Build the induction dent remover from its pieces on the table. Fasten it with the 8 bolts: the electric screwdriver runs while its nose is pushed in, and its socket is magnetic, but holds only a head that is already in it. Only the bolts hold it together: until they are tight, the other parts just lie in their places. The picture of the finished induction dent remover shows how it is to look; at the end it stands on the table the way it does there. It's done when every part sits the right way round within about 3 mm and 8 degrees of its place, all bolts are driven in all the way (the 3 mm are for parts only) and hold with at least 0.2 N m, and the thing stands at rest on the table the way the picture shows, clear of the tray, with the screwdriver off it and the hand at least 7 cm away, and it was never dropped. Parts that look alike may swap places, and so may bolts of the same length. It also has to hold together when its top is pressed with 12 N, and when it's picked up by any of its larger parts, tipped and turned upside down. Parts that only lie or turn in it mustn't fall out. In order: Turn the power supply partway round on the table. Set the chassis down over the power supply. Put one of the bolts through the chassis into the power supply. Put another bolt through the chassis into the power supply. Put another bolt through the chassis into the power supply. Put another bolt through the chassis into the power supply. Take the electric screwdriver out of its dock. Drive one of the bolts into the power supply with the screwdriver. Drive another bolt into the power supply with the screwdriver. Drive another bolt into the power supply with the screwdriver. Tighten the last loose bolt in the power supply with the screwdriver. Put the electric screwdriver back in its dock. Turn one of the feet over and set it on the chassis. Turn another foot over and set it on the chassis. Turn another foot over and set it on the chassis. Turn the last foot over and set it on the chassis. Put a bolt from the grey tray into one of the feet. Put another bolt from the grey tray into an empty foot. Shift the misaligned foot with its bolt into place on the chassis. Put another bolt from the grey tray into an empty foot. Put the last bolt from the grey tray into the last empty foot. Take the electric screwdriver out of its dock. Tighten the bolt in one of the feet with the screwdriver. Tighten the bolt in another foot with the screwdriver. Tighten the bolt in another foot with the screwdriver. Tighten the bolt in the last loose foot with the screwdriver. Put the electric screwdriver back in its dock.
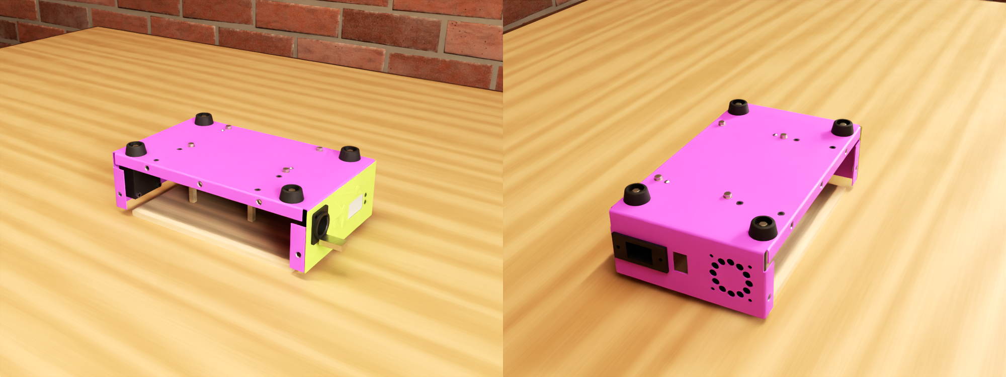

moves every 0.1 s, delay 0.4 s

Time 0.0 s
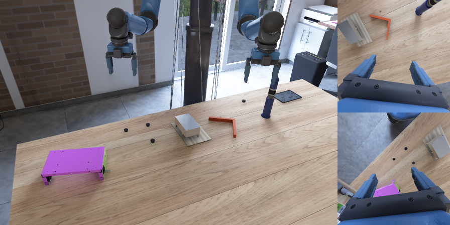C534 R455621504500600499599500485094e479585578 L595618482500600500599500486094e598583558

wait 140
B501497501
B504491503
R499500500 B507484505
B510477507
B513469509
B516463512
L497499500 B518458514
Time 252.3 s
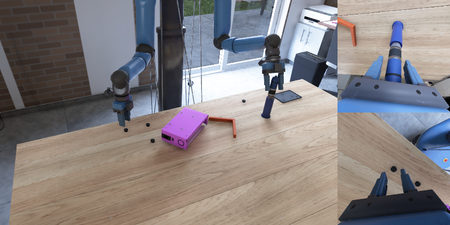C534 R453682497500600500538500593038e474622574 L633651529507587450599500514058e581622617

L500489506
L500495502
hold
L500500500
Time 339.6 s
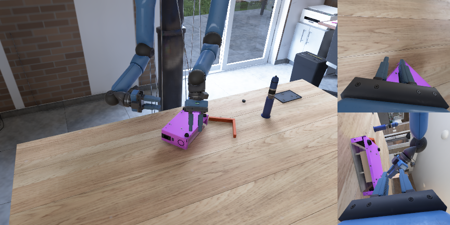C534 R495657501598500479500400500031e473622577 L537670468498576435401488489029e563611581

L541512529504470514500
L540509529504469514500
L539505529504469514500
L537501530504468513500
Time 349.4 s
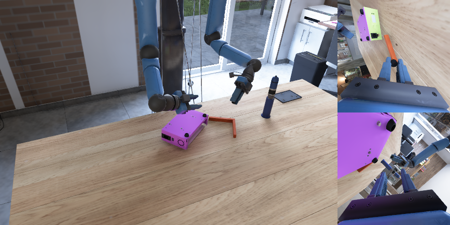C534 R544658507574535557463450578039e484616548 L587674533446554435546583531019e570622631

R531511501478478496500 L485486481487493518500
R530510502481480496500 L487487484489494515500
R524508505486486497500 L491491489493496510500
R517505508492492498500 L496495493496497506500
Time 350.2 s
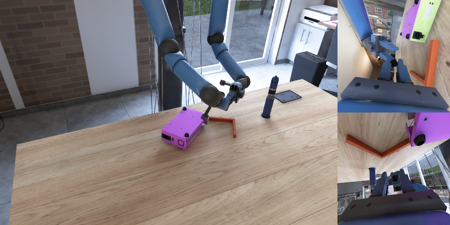C534 R571665511540566563416499554033e506605537 L576663517447501415500600501019e574623627

R500500500
hold
hold
hold
R501500502
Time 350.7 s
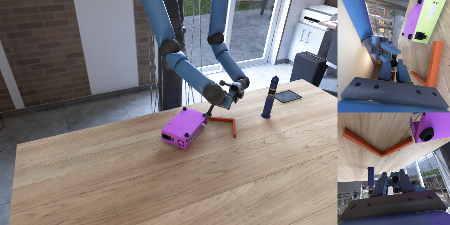C534 R573666512540567563416500554033e506606539 L575663517447500415499600500019e574623627

R503500505
R504499507
R504499508
R503500507
R503500505
hold
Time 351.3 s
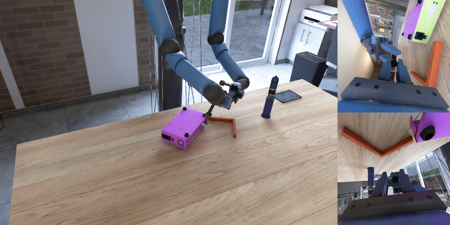C534 R574666514540567563416500554033e506607540 L575663517447500415499600500019e574623627

hold
R500500500500500500466
hold
hold
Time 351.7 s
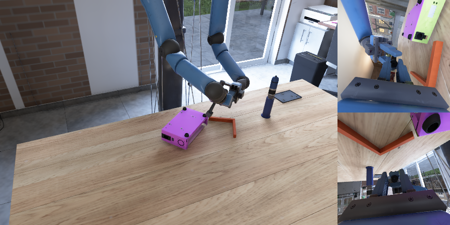C534 R575666516540567563416500554033e506607542 L575663517447500415499600500019e574623627

hold
hold
hold
hold
R500499500
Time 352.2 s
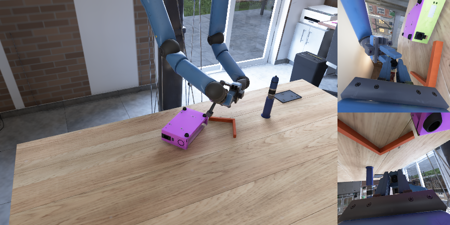C534 R575666516540567563416500554019e506607542 L575663517447500415499600500019e574623627

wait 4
L500501501500500500515
L500500501500500500513
L500500500
L500500500
hold
hold
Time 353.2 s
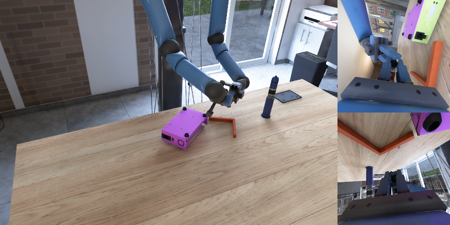C534 R575666516540567563416500554019e506608542 L575663517447500415499600500026e574623627

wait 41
R499500499 L502499502
R498500497 L504499505
R496500495 L507500509
R494501492498500501500 L511502511501500499500
R491502488494500503500 L520507513503499496500
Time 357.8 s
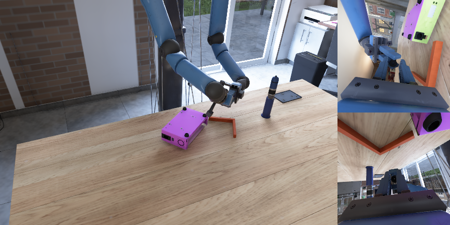C534 R575665516540567563416500554019e506608542 L575663517447500415499600500032e574623627

R489504485489500505500 L529512514505499494490
R485508483485499507500 L537516515507498491500
R483509482482499510500 L542519516510497489479
R481509481479500511500 L545519515512497487500
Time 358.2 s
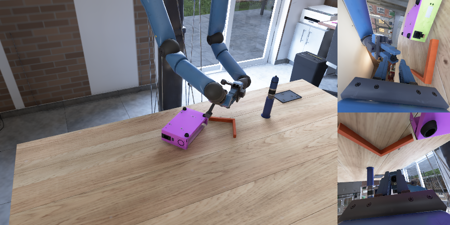C534 R573666513539569561416501554019e505607541 L580664522447502415501600501032e573622628

R481508481477501512500 L546517515512497487500
R482507481478502512500 L547514518512497487500
R483505480478502511500 L549512521513498486500
R482503480479502510500 L549512523514499487500
